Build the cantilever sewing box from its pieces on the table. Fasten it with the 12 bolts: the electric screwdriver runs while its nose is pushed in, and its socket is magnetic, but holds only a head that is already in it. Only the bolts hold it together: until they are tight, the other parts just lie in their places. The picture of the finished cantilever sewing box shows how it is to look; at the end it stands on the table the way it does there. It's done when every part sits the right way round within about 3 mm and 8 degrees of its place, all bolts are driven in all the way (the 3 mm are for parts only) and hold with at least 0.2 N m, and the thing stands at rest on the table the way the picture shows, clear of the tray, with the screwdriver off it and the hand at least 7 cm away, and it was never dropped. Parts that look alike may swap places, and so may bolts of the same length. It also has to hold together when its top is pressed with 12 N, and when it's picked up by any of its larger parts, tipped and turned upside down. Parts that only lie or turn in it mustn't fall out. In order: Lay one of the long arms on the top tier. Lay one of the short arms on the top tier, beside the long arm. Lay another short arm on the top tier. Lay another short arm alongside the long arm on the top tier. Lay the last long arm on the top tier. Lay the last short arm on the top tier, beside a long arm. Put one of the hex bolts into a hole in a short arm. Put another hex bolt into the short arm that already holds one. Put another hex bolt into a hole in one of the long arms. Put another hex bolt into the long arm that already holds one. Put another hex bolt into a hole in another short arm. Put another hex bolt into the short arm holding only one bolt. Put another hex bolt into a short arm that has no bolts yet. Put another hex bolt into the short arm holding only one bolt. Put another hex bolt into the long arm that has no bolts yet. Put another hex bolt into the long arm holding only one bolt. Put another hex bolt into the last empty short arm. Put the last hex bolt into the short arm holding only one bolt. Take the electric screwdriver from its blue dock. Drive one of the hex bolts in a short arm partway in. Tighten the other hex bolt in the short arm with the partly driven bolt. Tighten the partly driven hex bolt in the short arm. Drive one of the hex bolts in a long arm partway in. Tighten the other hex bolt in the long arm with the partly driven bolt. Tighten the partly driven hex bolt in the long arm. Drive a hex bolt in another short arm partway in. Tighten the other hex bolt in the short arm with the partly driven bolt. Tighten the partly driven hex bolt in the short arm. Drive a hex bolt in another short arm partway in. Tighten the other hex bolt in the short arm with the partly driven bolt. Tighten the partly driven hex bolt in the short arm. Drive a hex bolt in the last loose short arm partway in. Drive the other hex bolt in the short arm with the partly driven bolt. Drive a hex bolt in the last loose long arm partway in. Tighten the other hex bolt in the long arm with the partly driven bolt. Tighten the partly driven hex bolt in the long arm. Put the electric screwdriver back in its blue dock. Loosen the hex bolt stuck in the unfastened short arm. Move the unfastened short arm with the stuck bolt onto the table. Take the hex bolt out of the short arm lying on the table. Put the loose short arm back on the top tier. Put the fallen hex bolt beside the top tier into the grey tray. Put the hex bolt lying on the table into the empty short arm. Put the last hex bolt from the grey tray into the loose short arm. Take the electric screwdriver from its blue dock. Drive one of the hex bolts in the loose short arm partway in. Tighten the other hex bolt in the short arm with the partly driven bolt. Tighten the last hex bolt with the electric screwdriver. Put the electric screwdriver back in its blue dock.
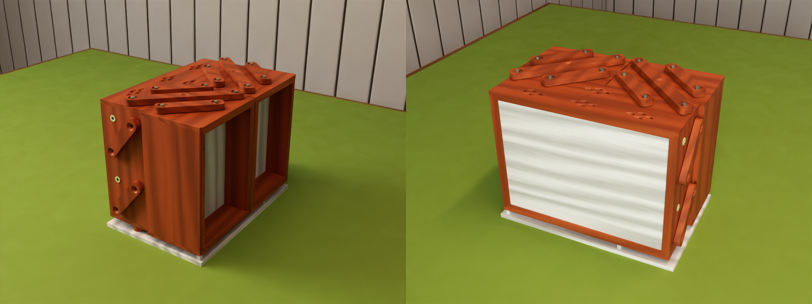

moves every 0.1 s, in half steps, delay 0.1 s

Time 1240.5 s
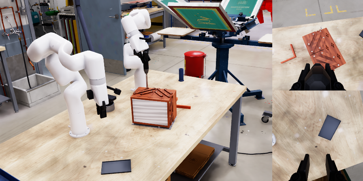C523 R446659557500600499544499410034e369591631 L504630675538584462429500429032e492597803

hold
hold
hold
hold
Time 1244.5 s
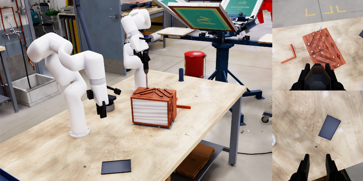C523 R446659557500600499544499410034e369591631 L504630675538584462429500429032e492597803

hold
hold
hold
hold
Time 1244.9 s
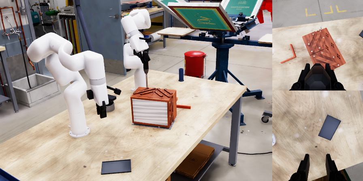C523 R446659557500600499544499410034e369591631 L504630675538584462429500429032e492597803

hold
hold
hold
hold
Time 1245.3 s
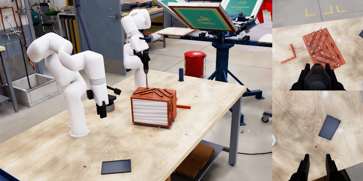C523 R446659557500600499544499410034e369591631 L504630675538585462429500429032e492597803

hold
hold
hold
hold
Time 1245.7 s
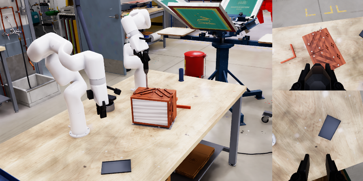C523 R446659557500600499544499410034e369591631 L504630675538585462429500429032e492597803

hold
hold
hold
hold
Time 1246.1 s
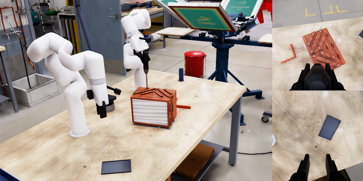C523 R446659557500600499544499410034e369591631 L504630675538585462429500429032e492597803

hold
hold
hold
hold
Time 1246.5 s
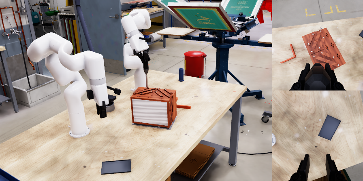C523 R446659557500600499544499410034e369591631 L504630675538585462429500429032e492597803

hold
hold
hold
hold
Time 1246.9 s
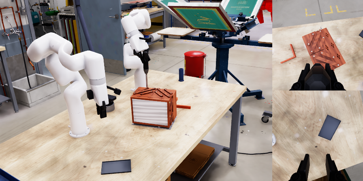C523 R446659557500600499544499410034e369591631 L504630675538585462429500429032e492597803

hold
hold
hold
hold
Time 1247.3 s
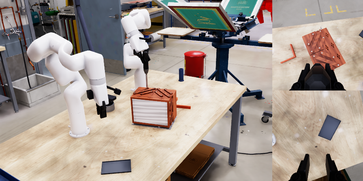C523 R446659557500600499544499410034e369591631 L504630675538585462429500429032e492597803

hold
hold
hold
hold
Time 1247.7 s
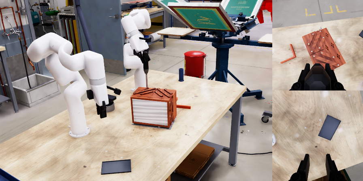C523 R446659557500600499544499410034e369591631 L504630675538585462429500429032e492597803

hold
hold
hold
hold
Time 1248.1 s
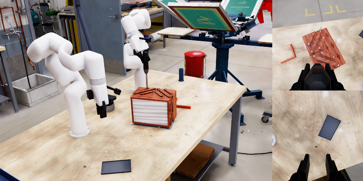C523 R446659557500600499544499410034e369591631 L504630675538585462429500429032e492597803

hold
hold
hold
hold
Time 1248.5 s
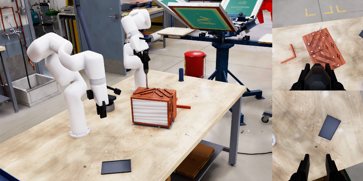C523 R446659557500600499544499410034e369591631 L504630675538585462429500429032e492597803

hold
hold
hold
hold
